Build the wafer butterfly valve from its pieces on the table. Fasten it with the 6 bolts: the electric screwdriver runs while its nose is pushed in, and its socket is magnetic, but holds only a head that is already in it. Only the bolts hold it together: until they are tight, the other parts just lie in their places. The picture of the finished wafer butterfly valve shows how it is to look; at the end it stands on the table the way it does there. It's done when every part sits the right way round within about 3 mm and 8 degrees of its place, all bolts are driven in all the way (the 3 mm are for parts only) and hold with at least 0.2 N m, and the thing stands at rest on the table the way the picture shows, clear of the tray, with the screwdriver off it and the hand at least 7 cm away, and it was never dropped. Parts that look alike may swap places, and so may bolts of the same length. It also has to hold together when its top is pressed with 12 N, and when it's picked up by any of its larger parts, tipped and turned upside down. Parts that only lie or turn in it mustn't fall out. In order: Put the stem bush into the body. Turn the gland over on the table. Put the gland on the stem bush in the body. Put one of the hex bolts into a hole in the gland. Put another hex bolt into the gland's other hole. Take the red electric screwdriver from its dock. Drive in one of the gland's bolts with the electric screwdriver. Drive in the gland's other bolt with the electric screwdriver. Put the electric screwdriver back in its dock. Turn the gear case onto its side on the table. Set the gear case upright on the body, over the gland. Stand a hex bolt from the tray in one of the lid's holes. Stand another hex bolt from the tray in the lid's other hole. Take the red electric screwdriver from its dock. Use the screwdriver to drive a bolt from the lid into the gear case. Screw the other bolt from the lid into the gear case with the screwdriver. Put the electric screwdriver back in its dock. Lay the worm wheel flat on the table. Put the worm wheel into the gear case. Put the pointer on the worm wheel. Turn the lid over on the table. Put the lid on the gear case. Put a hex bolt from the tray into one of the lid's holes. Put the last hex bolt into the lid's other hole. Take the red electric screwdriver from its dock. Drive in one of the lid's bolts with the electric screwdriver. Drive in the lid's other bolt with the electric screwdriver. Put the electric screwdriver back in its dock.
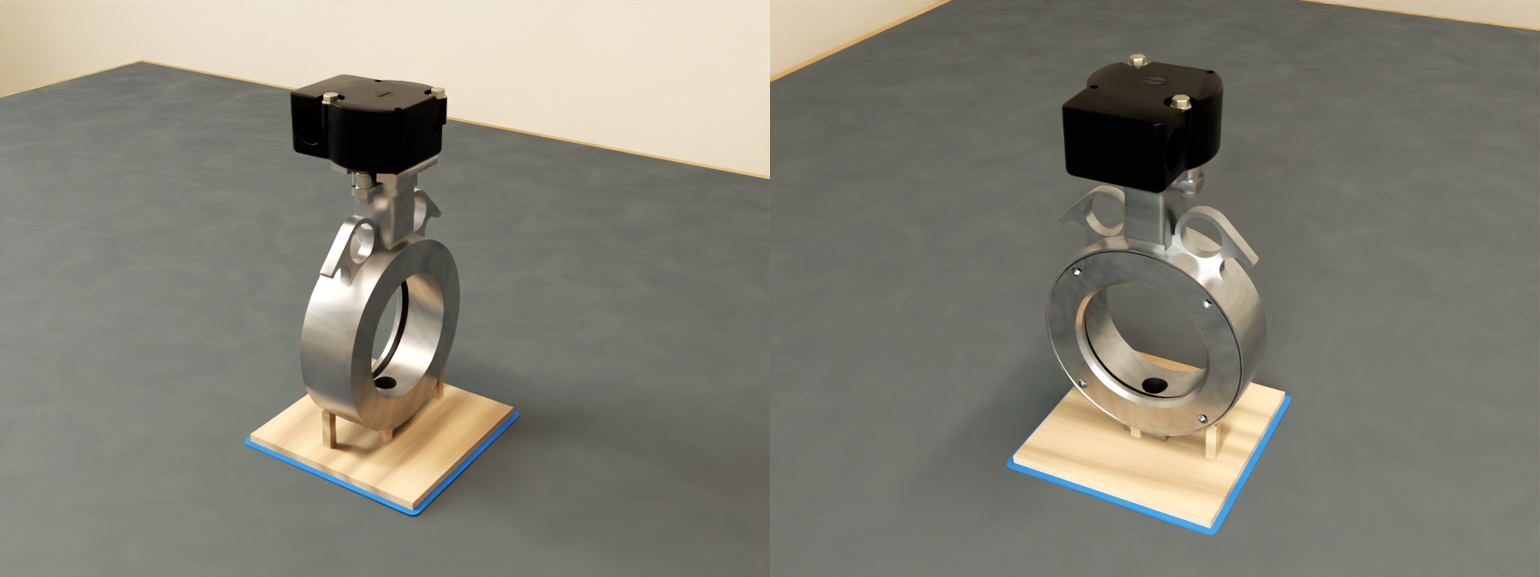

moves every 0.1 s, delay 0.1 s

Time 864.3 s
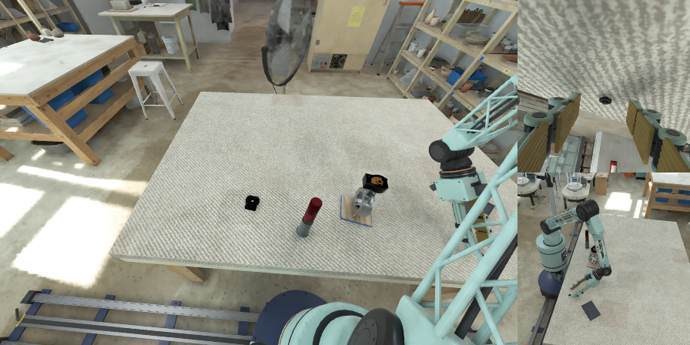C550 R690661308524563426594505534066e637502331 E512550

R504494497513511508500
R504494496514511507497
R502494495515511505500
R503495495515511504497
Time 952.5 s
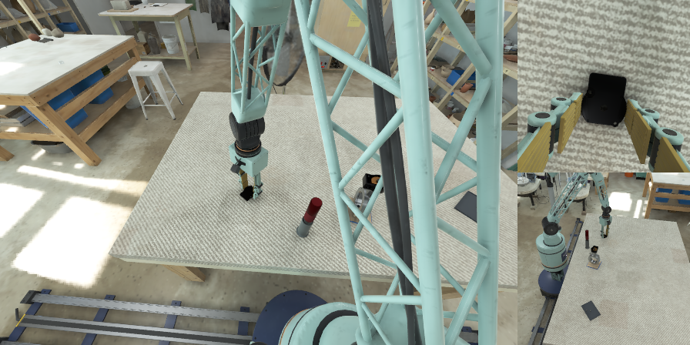C550 R488663366500600500427499568060e508470323 E512550

R512467507501503501500
R521463510502506501500
R529464513502508501500
R534467513502510501500
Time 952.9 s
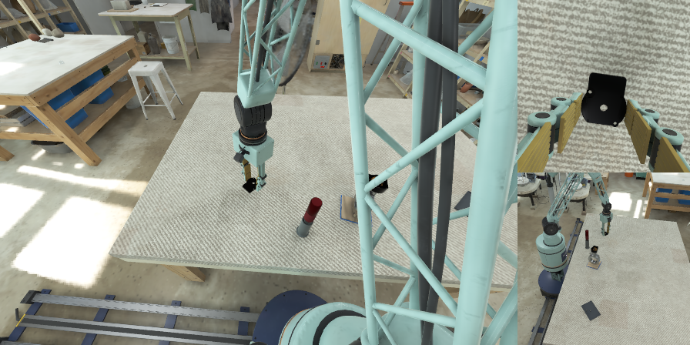C550 R493650368498600503430496572060e516462314 E512550

R537469512502510500500
R540471509502511499500
R543473506501511498500
R544477504501511498500
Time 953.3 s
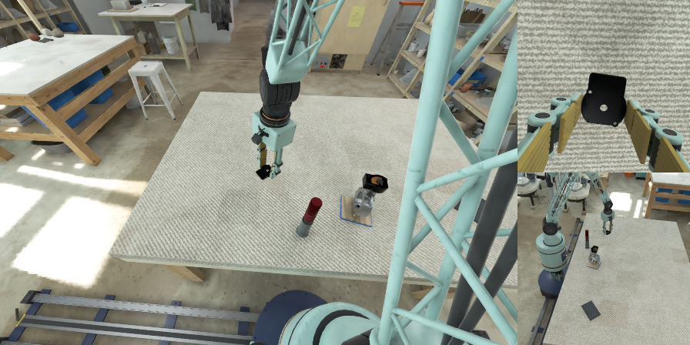C550 R509636373496600507442492581060e530454304 E512550

R545480501500512498500
R547482498500513498500
R548482496499512498500
R548481494499512498500
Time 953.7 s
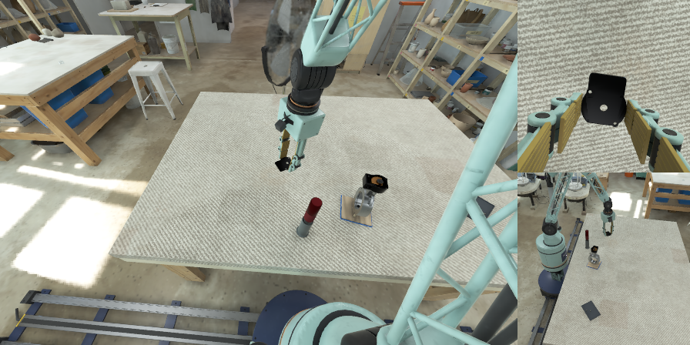C550 R529626374497600508458491590060e542449295 E512550

R548480493499513497500
R547480490499513497500
R546481487499512498500
R545482485499512498500
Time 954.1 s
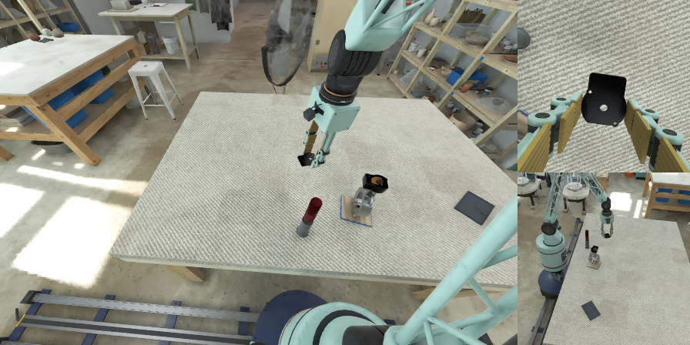C550 R547618371498600508473491596060e551445285 E512550

R544481483499513497500
R544481482499513497500
R544482481498513497500
R543483479498513498500
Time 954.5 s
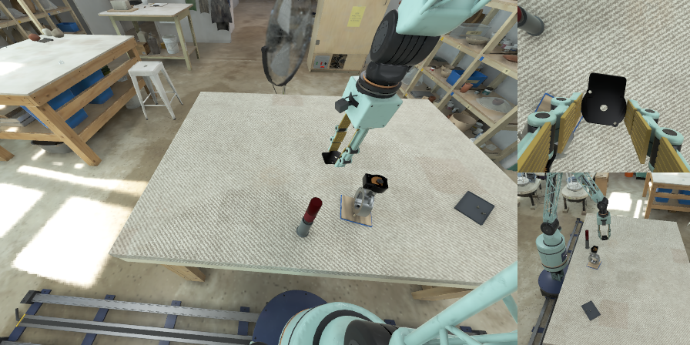C550 R568609364499600509494491599060e557442273 E512550

R541485475497514498500
R540489472497514498500
R537495471496513498500
R531501474495511499500
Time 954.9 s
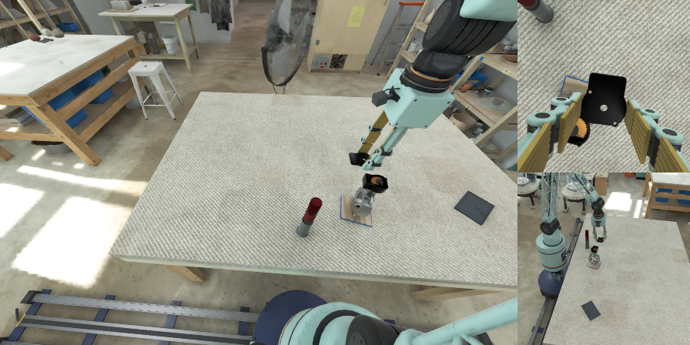C550 R586602353500600508515492599060e560439263 E512550

R525507480494509499500
R518514487495507498500
R511519492496504498500
R505519495498502499500
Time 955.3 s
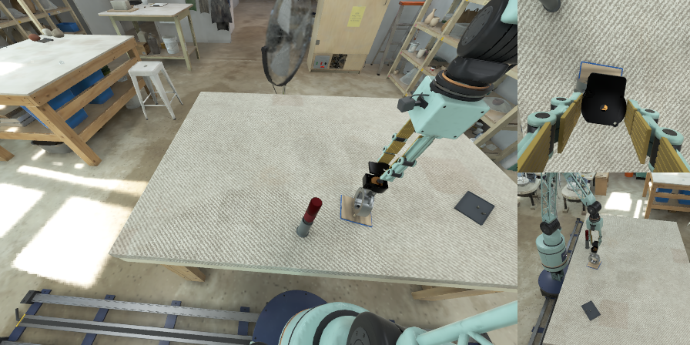C550 R598604344499600502528498596060e563440263 E512550

R503517498499501499500
R501511498
hold
hold
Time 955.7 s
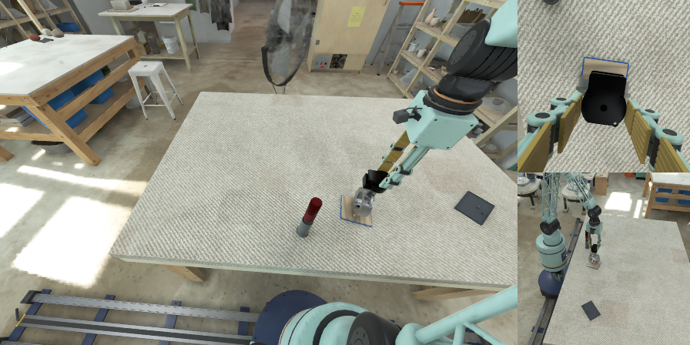C550 R599611343500600500530500595060e566441268 E512550

hold
hold
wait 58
R499501501
R499502501
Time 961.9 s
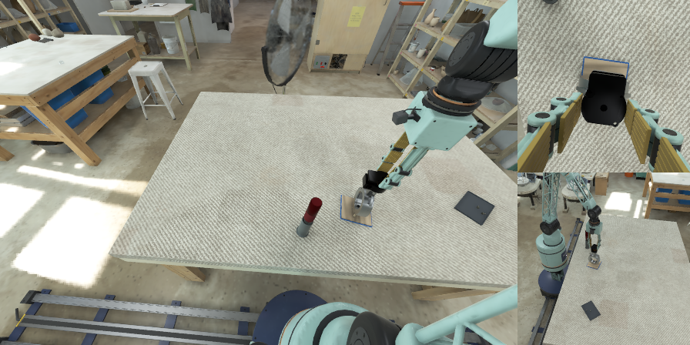C550 R599611343501600501530499595060e566441268 E512550

R499503500
hold
R500501500
R500501500
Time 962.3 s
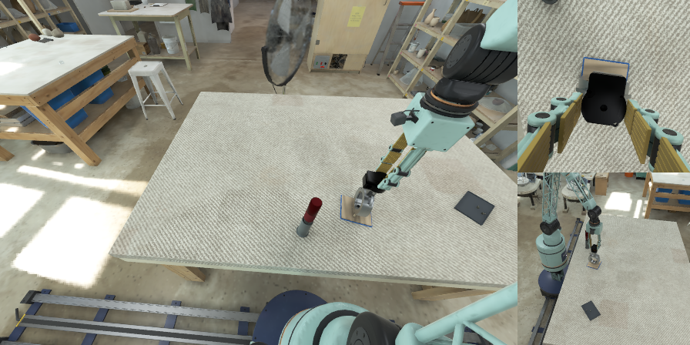C550 R599612343501600501530499595060e566441269 E512550

hold
R500501500
hold
hold
